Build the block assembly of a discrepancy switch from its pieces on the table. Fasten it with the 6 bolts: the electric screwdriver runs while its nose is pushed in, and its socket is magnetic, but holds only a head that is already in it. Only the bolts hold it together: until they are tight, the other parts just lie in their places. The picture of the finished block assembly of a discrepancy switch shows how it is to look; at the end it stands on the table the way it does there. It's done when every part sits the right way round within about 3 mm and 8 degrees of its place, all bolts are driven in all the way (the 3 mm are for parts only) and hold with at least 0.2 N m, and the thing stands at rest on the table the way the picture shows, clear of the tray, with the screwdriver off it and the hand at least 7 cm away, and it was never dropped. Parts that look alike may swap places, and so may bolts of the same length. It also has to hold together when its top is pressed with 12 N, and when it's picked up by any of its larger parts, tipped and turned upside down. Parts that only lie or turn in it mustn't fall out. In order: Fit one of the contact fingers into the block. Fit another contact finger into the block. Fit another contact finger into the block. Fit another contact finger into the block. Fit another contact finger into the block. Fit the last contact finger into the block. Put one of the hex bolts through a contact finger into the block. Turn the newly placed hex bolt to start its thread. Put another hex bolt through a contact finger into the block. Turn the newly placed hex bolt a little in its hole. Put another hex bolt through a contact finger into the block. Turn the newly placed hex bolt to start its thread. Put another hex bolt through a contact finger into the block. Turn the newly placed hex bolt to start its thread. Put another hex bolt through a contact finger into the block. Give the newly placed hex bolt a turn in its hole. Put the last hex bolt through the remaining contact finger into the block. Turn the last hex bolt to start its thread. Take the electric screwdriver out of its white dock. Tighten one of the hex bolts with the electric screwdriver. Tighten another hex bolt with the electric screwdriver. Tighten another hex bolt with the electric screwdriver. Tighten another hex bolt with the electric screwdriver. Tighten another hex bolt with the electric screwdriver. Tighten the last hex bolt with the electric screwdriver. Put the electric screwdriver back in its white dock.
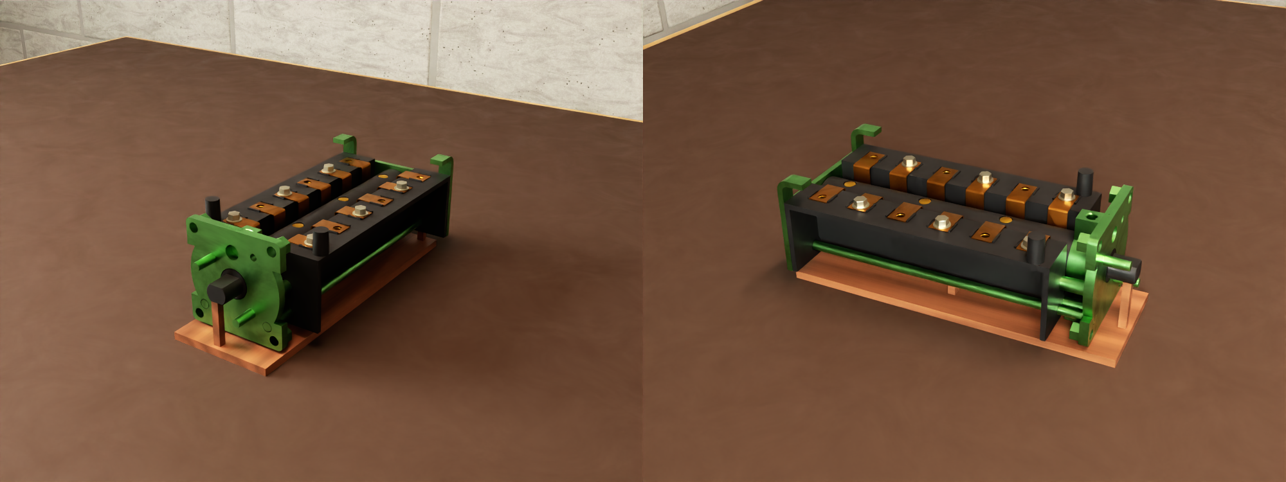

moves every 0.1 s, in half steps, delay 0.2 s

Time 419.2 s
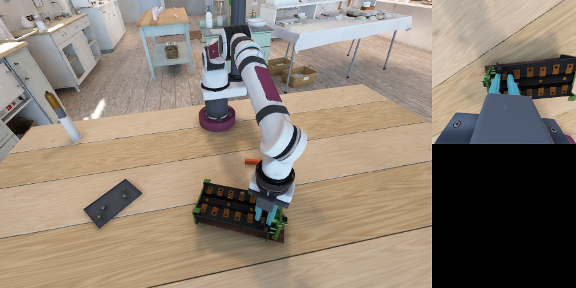C542 R528615310500600500410500543015

R496498501500402500500
R493498500500390500500
R494500499500390500500
R496502498500390500500
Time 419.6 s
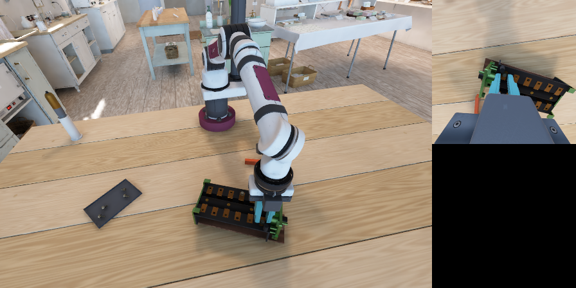C542 R526615311501600500402501481015

R495500496500388500500
R495500496498388501500
R496500495498406501494
R498500497501450502500
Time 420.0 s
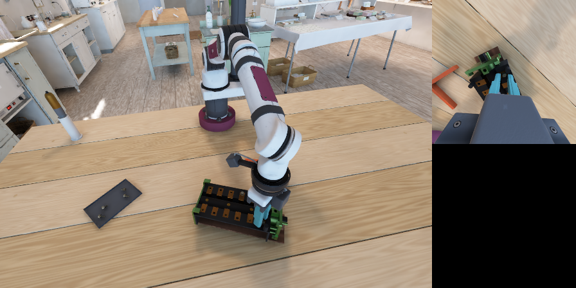C542 R524615311501600500450501414015

R499500498501486502500
hold
R502500499499500498497
hold
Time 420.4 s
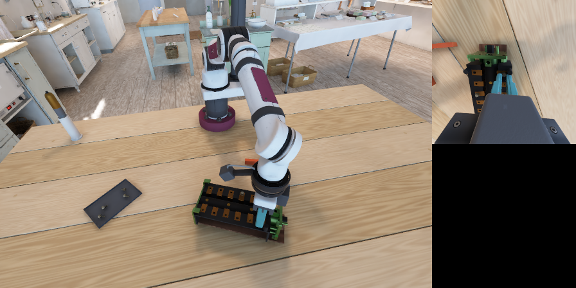C542 R524615310500600501470501405009

R500500500500518500500
R501502502500562500497
R502502503500598500500
R505502504500610500500
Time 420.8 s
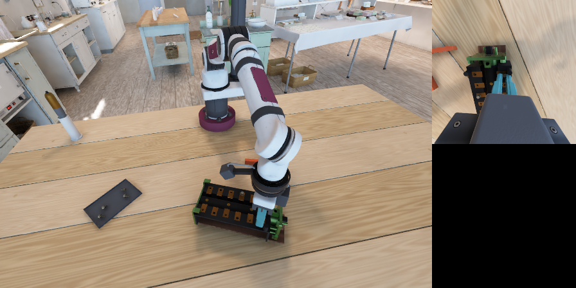C542 R524615311501600500451501413007

R505502504500612500500
R506502501500612500500
R506502501500612500500
R507502500499612498504
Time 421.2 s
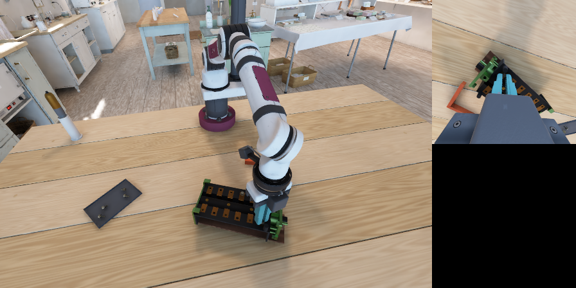C542 R526615311501600500402501479008

R506502501499596498500
R504500499500552500500
R502500499500514500515
R502498499500500500507
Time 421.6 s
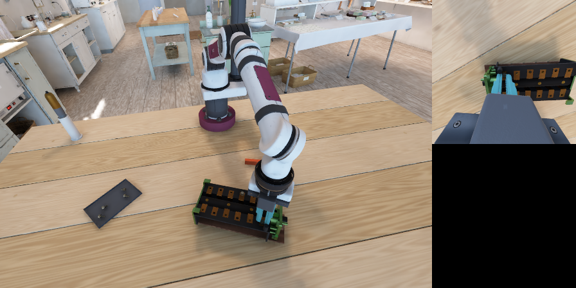C542 R528615310500600499410500543008

R498498501500482500500
R497500502500438500494
R496500501500402500500
R494500499500390500500
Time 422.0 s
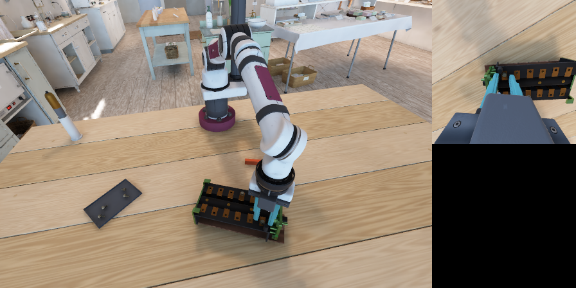C542 R527615311500600499403500523015

R493500497500388500500
R493500497501388502500
R495500496501388502500
R496500495500388500500
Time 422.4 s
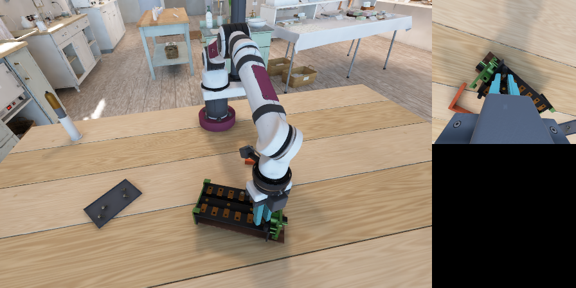C542 R525615311501600500425501434017

R498500497500406500494
R499500498500450500500
hold
R500500500500500500497
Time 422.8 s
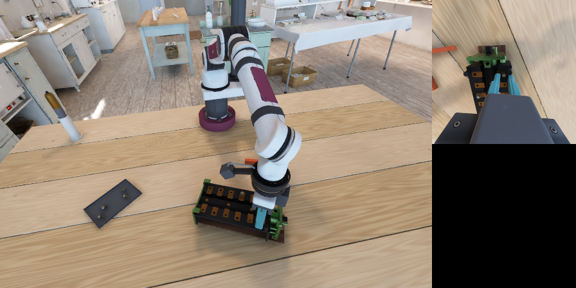C542 R524615310501600501470501405011

hold
R499500498498502501497
hold
R499500498500500500500
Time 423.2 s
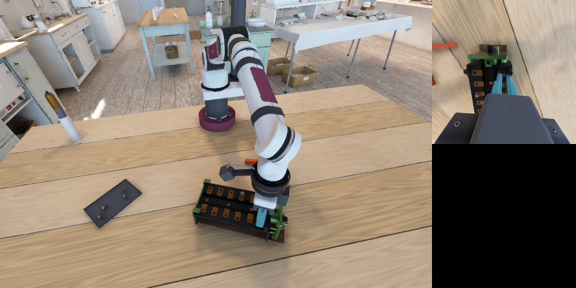C542 R524615310501600500470501405007

R500500500500518500500
R501502502500562500500
R502502503500598500500
R504502502500612500504
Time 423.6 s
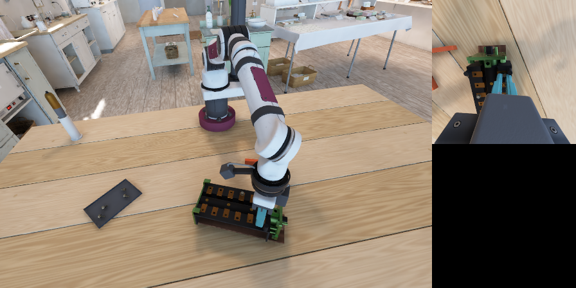C542 R524615311501600500451501413008

R504502502500612500500
R506502501500612500500
R506502501500612500500
R506502501500612500500
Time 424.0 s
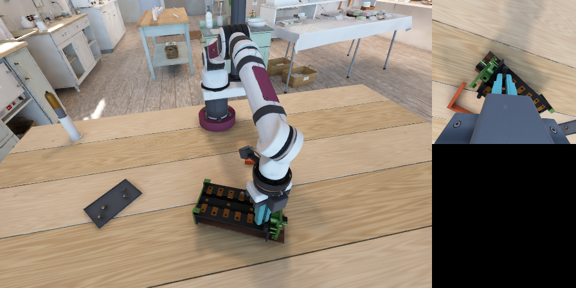C542 R526615311501600500402500479008

R506500501499594498500
R503500500499550498500
R502498499500514500514
R500498500500502500507
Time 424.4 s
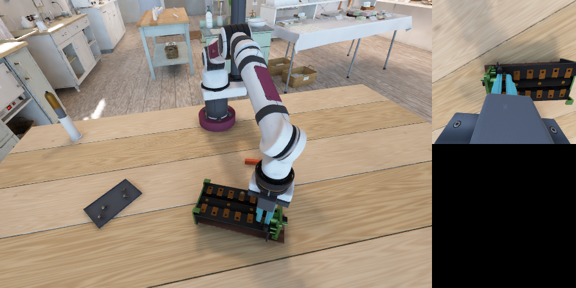C542 R528615310500600499409501542008

hold
hold
hold
hold
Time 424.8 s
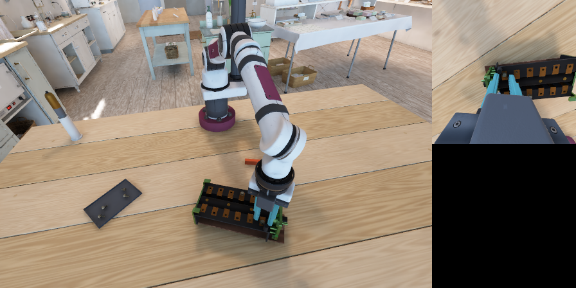C542 R528615310500600499410501543015

R500500500500482500500
R497500500500438500500
R496500501501402502500
R496500501501390502500
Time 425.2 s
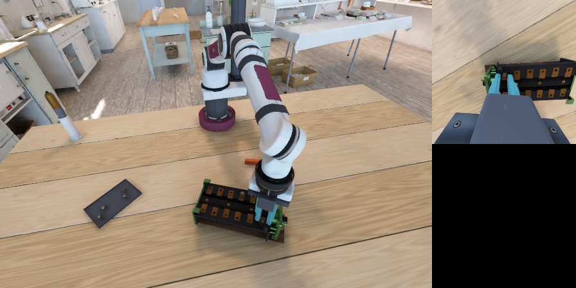C542 R527615311501600499401501513015

R494500499502390499500
R495500496500388500500
R495500496500388500500
R498500497501388502500
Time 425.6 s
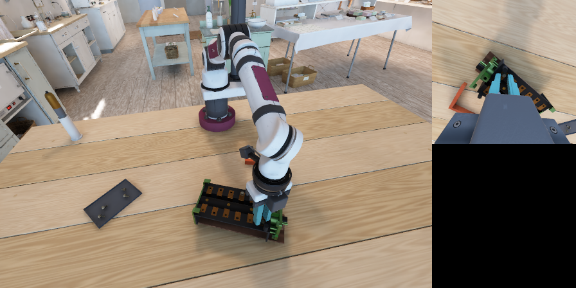C542 R525615311501600500418501442015

R498500497498406501495
R499500498498450501500
R499500498500486500495
R500500500500498500497
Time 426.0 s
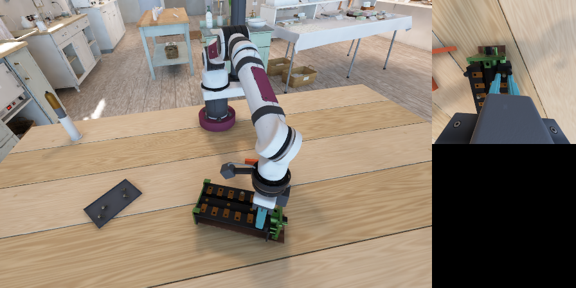C542 R524615310501600500469500405010

hold
R500500500500502500497
hold
hold
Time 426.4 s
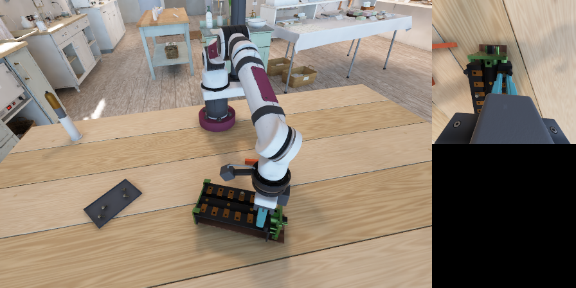C542 R524615310501600500470500405007

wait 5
R500500500500512500500
R501502502500552500500
R502504503500592500500
R502504503500610500504
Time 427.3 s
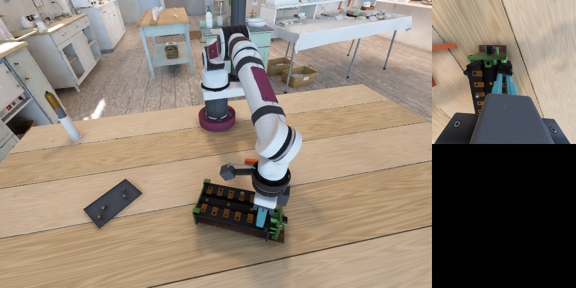C542 R524615311501600500462500408008

R505502504500612500500
R504502502500612500500
R506502501500612497500
R506502501499612498500
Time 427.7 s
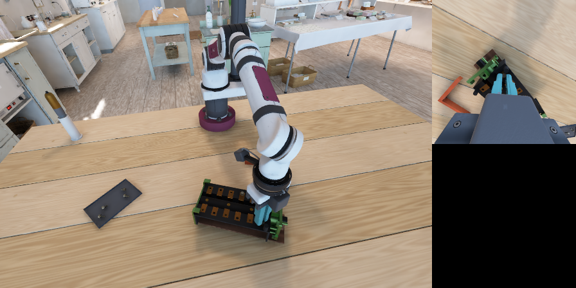C542 R526615311500600499406500465008

R504502499500600500500
R504500499502560499500
R502498499
hold
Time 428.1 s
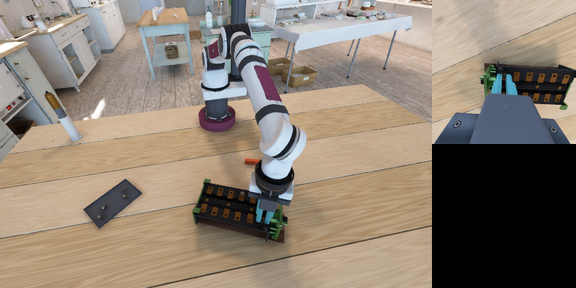C542 R527615310500600499408500540008

R500496500
R500496500500500500500
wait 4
R500498500
R500500500500500500515
R500500500500500500507
hold
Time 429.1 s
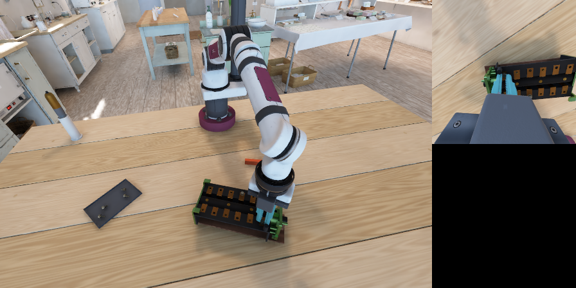C542 R528615310500600500410500543008

hold
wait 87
R500498500
R500492500
R500484500500500500506
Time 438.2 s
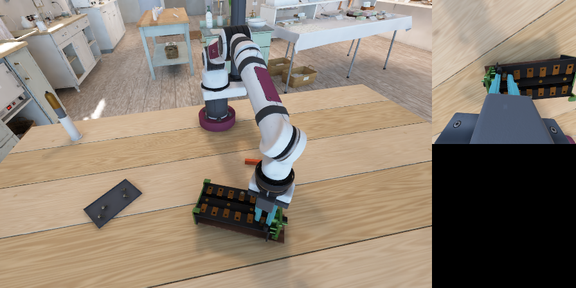C542 R528615310500600500410500543015

R500476500
R492470499498490501500
R476464498498472501500
R450464496498456501500
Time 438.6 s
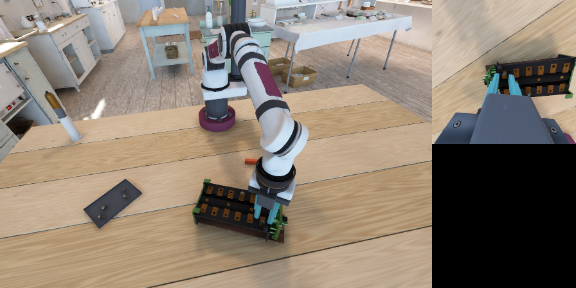C542 R527611310500600499409500542021

R424472493500446503500
R406480494500444503500
R400488495501446504500
R398492499501448504500
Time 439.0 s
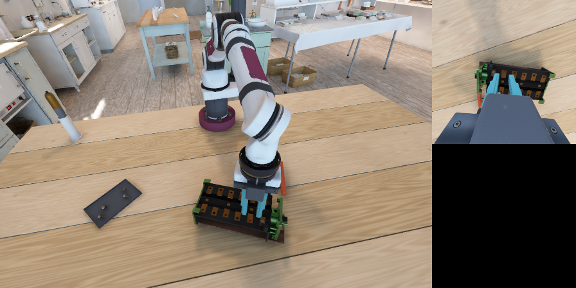C542 R514604309500600498400500509021

R398498502501450504500
R399500504499452506500
R399502504500452507500
R399504507502454506500
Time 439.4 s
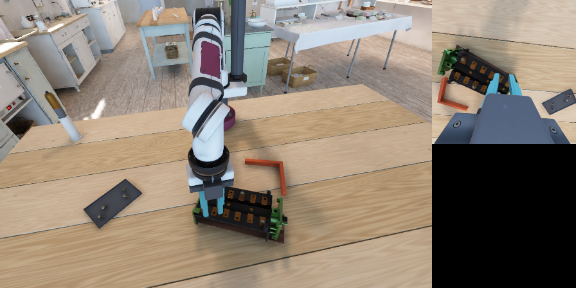C542 R491603310499600497405498469021

R398508509502454506500
R399510511502454506500
R399512514504454505500
R398514517504454505500
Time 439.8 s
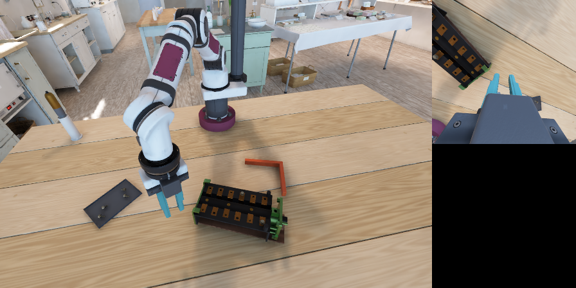C542 R469604312496600497422495438021

R401516520503454508500
R402516521503456508500
R403518523505454506500
R404520525505452504500
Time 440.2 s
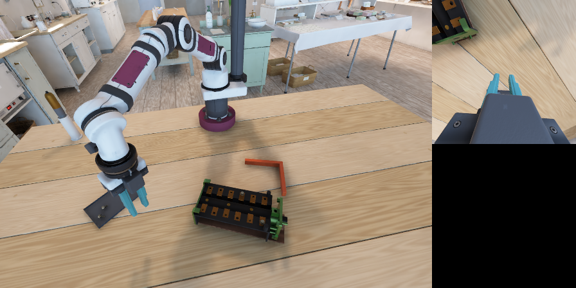C542 R446607316494600498448495415021

R404526528505452504500
R410532526505450506500
R419538521505448506500
R439542515505458504500
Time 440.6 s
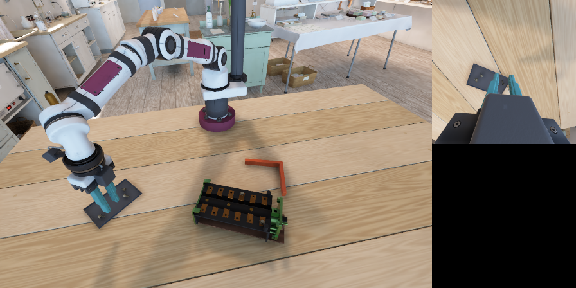C542 R424612322492600499483498402021

R463540507502476503500
R481530501501488504500
R493514497
hold
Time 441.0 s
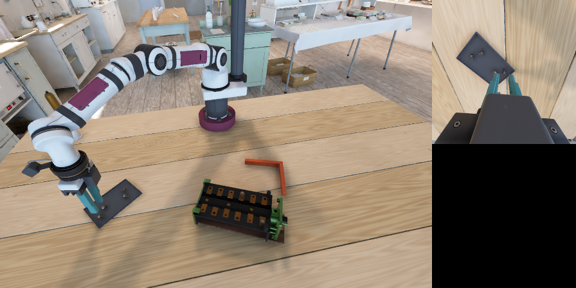C542 R413621325490600500509501400021

hold
hold
hold
hold
hold
